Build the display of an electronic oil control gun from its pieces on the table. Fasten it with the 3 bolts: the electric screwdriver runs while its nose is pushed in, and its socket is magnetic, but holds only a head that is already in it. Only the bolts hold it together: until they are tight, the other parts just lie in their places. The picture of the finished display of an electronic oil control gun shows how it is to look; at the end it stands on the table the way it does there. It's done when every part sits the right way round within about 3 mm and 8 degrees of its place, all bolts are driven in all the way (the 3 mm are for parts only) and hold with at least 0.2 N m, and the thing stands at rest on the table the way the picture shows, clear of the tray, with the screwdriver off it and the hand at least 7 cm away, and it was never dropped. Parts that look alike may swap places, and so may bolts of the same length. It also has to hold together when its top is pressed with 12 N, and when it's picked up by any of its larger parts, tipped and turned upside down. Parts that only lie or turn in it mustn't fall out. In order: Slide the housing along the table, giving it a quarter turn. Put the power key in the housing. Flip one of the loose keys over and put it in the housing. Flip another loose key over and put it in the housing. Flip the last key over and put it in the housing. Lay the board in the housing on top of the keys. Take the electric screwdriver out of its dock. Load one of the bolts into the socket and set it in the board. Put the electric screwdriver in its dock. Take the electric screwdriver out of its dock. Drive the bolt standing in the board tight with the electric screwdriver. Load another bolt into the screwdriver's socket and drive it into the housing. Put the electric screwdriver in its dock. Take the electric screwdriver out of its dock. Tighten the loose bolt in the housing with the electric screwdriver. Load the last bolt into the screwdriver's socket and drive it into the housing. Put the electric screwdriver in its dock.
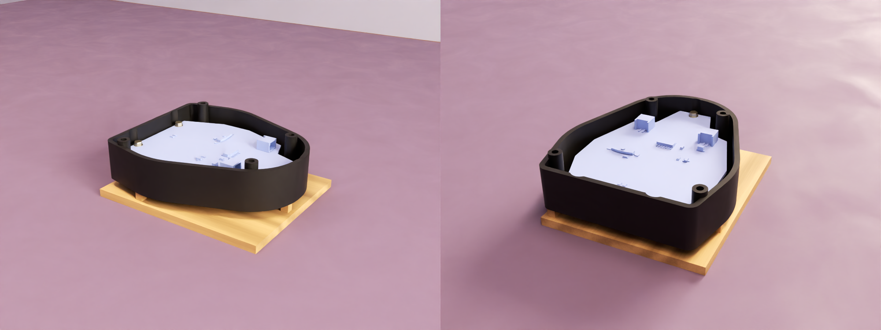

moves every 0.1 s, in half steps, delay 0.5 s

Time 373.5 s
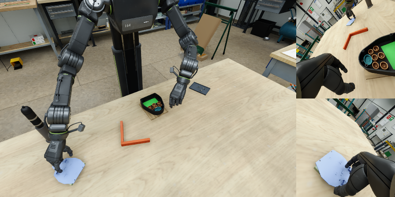C544 R415646308500600499477499403041t512503605i513577605m505537563r491534555l482533549e408587405 L531634378500600500552500586019t513482604i512439605m505463562r492466556l482467550e561592470

hold
hold
Rt500504500i500496500
Rt500509500i500490500
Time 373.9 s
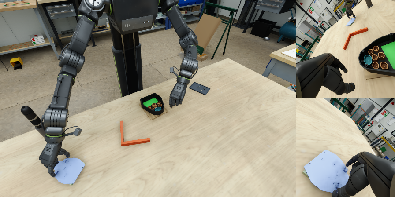C544 R412647306499600498471498404045t513500605i513579605m505537563r491534555l482533549e410585403 L531634378500600500552500586019t513482604i512439605m505463562r492466556l482467550e561592470

Rt500502500i500498500
Rt500505500i500495500m500500498r500500499l500500499
Rt501508500i501491500m500500497r500500497l500500498
hold
Rt501510500i501489500m500500497l501500498
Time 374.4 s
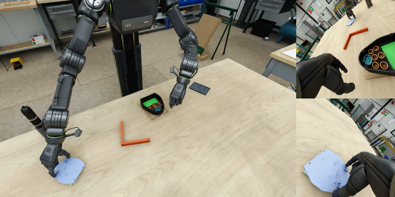C544 R412648306499600498470498405040t513503605i512575605m505537563r491534555l482533549e411585403 L531634378500600500552500586019t513482604i512439605m505463562r492466556l482467550e561592470

Rt500510500r500500498l501500498
Rm500500497r500500498
Rr500500498l500500498
Rm500500497r500500498l500500498
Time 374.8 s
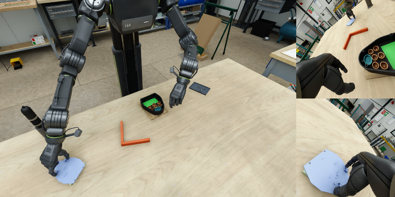C544 R412648306499600498470498405037t513506605i513573605m505537560r491534553l482533548e411585403 L531634378500600500552500586019t513482604i512439605m505463562r492466556l482467550e561592470

Rr500500498
Rm500500498r500501498l500501498
Rm500500498r500501498
Rm500501498
Rr500501499l500501499
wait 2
Rr500501499
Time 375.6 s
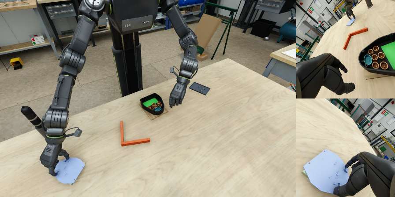C544 R412648306499600498470498405037t513506605i513573605m505537553r492535548l482534543e411585403 L531634378500600500552500586019t513482604i512439605m505463562r492466556l482467550e561592470

hold
hold
hold
hold
hold
hold
hold
hold
hold
hold
hold
hold
hold
hold
hold
Rt501510500
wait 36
R502496504
R504490506
R511488513500498500500
R523490522500494500500
R534494528500488500500
R540496535500484500500t500510499i500490499
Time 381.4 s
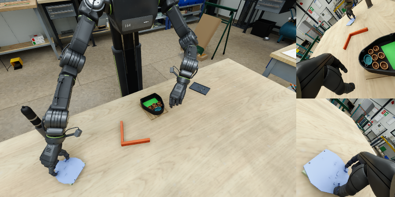C544 R412648306499600498470498405037t513506605i513573605m505538553r492536547l482535542e411585403 L531634378500600500552500586019t513482604i512439605m505463562r492466556l482467550e561592470

R544498535500476498500t499497500i499504500m500499510r500498509l501498508
R500498502500500500500t499495500
hold
Rm500500502r500500502
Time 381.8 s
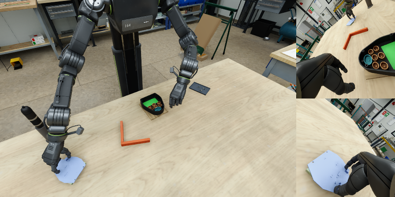C544 R416646309499600498473498404025t514513605i513564605m505538553r492536547l482535542e408588406 L531634378500600500552500586019t513482604i512439605m505463562r492466556l482467550e561592470

hold
hold
Rl499500500
hold
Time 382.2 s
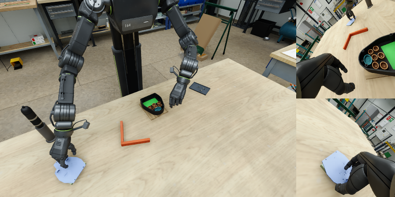C544 R418646311499600498477498403028t513511605i512567605m505537562r492534555l483533550e407589407 L531634378500600500552500586019t513482604i512439605m505463562r492466556l482467550e561592470

hold
hold
hold
hold
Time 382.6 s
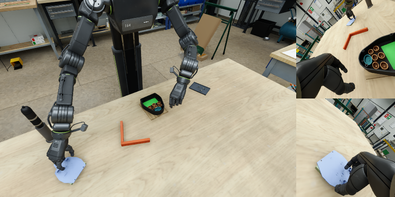C544 R418646310499600498476498403029t513510605i512568605m505536562r492534555l482533550e407588407 L531634378500600500552500586019t513482604i512439605m505463562r492466556l482467550e561592470

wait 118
R498496502500502500500t500498500i500502500
R488492497500508500500t500492500i500508500
R476488492500516500500t500490500i500510500
R473492490500518498500
R476498492498516498500
R484508497
R492512499
R498508502500502502500
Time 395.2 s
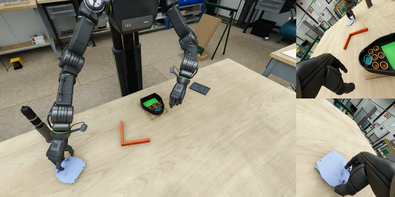C544 R416646310499600499473498404036t512506605i512573606m505536562r492534555l482533550e408588406 L531634378500600500552500586019t513482604i512439605m505463562r492466556l482467550e561592470

hold
R502500504
R502498504500500500500t500501500i500499500
Rt500507500i500493500
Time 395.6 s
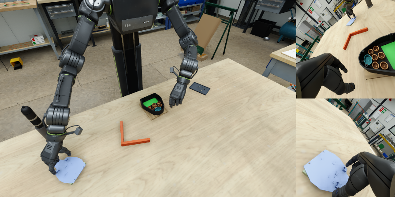C544 R412647308500600498465498406045t513500605i512578606m505536562r492534555l482533550e409587404 L531634378500600500552500586019t513482604i512439605m505463562r492466556l482467550e561592470

Rt500505500i500497500
Rt500504500i500496500m500500499r500500499l500500499
Rt500507500i501492500m500500497r500500497l501500498
Rt500508500i501491500
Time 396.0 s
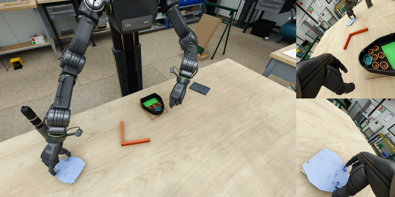C544 R412648308499600498465498407045t513500605i512578606m505536562r492534555l482533550e410587404 L531634378500600500552500586019t513482604i512439605m505463562r492466556l482467550e561592470

Rt501510500i501489500m500500497l501500498
Rt501510500m500500497r500500498l500500498
Rr500500498l500500498
Rm500500497r500500498l500500498
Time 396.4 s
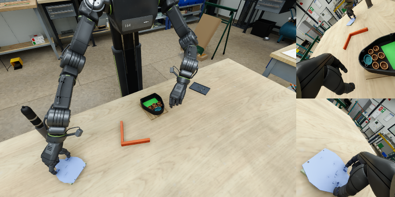C544 R412648308499600498465498406038t513505605i512574605m505537561r492534554l482533549e410587404 L531634378500600500552500586019t513482604i512439605m505463562r492466556l482467550e561592470

Rr500500498l500500498
Rm500500497r500500498
Rr500500498l500501498
Rm500501498
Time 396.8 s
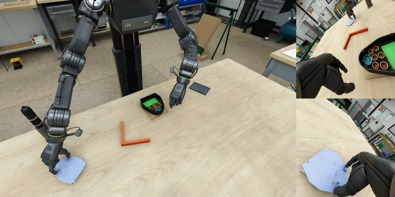C544 R412648308499600499465498406036t513506605i513573606m505537557r492534551l482533546e410587404 L531634378500600500552500586019t513482604i512439605m505463562r492466556l482467550e561592470

Rr499501498
Rm500501499l500501499
hold
Rr500501499
hold
Rr500501500
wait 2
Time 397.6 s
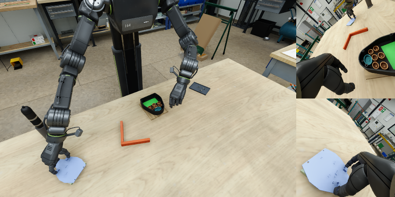C544 R412648308499600499465498406037t513506605i513573606m505538553r491536547l482535543e410587404 L531634378500600500552500586019t513482604i512439605m505463562r492466556l482467550e561592470

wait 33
Rt501510500
hold
hold
hold
hold
hold
hold
hold
hold
hold
hold
hold
hold
hold
hold
hold
R500494502
R502492504
R506490506500498500500
R511492513t501510499
R519492515498496500500
R523494520498494500500
R525496520500492500500
R525498520500490500500
R527498520500486500500
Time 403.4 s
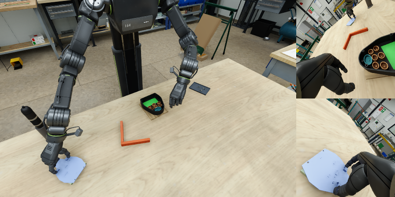C544 R413647308499600499465499406037t513506605i513573606m505538553r491536547l482535543e409587405 L531634378500600500552500586019t513482604i512439605m505463562r492466556l482467550e561592470

R529496522500480500500
R533496524500474500500
R532496526500468500500
R533496524500466498500t499510500
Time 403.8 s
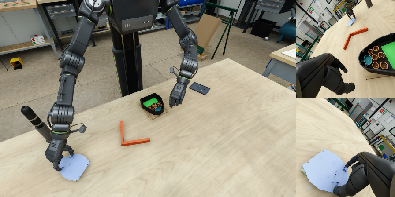C544 R417646311499600498469498405037t514506604i513573606m505538553r491536547l482535543e407589408 L531634378500600500552500586019t513482604i512439605m505463562r492466556l482467550e561592470

R527498522500464498500
R523496518500464498500
R519498515500464500500
R519496513500464500500
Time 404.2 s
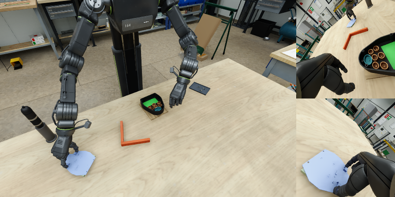C544 R421646314499600498478498402037t514506604i513573606m505538553r491536547l482535543e405591410 L531634378500600500552500586019t513482604i512439605m505463562r492466556l482467550e561592470

R517496515500464500500
R515496515500466500500
R513498513500466498500
R513498511500464498500
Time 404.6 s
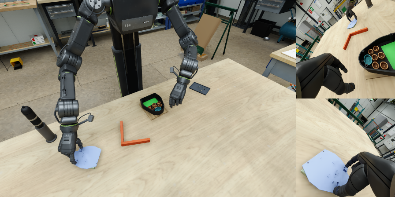C544 R427646318500600498503498400037t513506605i513573606m505538553r491536547l482535543e400590412 L531634378500600500552500586019t513482604i512439605m505463562r492466556l482467550e561592470

R513498511500464498500
R513496511500464500500
R511496511500464500500
R509496509500464500500
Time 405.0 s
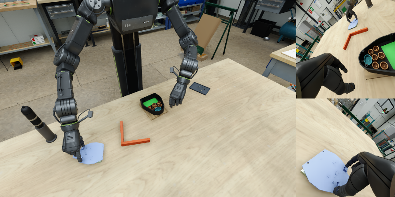C544 R430646320500600498524498403037t513506605i513573606m505538553r491536547l482535543e398589412 L531634378500600500552500586019t513482604i512439605m505463562r492466556l482467550e561592470

R509496509500464500500
R509496509500464500500
R509496509498466500500
R509490511494468506500
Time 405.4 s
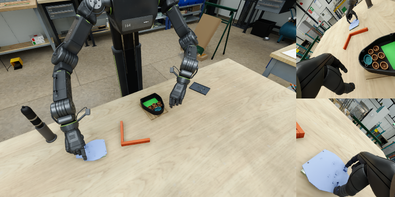C544 R432646321501600498545498411037t513506605i513573606m505538553r491536547l482535543e397587411 L531634378500600500552500586019t513482604i512439605m505463562r492466556l482467550e561592470

R507482510489474511500
R507472510483482519500
R507466510478492523500
R511460513474496524500
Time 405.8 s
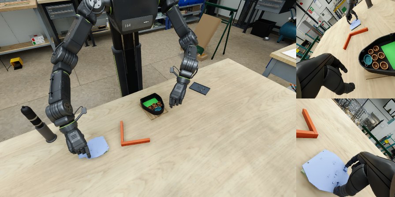C544 R434646322501600499564498423037t513506605i513573606m505538553r491536547l482535543e399586410 L531634378500600500552500586019t513482604i512439605m505463562r492466556l482467550e561592470

R513460515472498524500
R513458517472500524500e471488514
R515460517472500524500
R517460519472500524500
